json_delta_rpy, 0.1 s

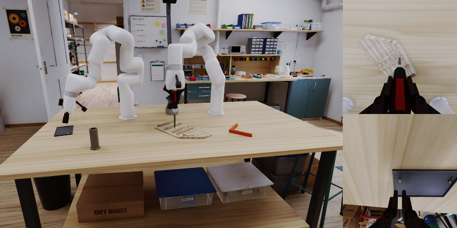R 196 -702 818, 6 -29 -96, 98 20 0, 8. L 405 -58 979, 1 0 -100, 0 -100 0, 28. Camera 1562 -283 1245, -94 17 -30, 17 98 0

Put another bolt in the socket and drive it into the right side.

{"right": {"grip": 0.10}, "left": {"grip": 0.00}}
